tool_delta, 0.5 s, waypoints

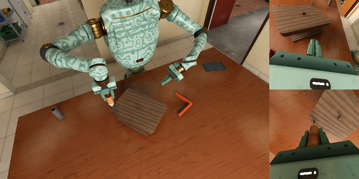R -207 599 481, -1 100 0, 96 1 28, 34. L 103 705 655, -81 50 -32, -37 0 93, 2. Base. Camera 840, -9 75 65, 99 11 0

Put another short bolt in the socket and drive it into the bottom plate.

R501502475500500500490 L500500500500500500502 B500500500
